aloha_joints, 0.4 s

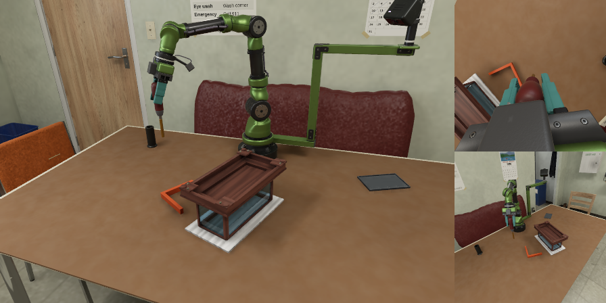R joints 56 -1 13 96 -22 77 -19, 301 -275 323, 25 -23 -94, -70 -71 -1, 39. Camera 1206 332 625, -84 -33 -43, -35 94 -3
[0.972, -0.021, 0.230, 1.676, -0.381, 1.342, -0.337, 0.41]

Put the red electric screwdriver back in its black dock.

[1.082, -0.009, 0.092, 1.686, -0.356, 1.315, -0.377, 0.30]
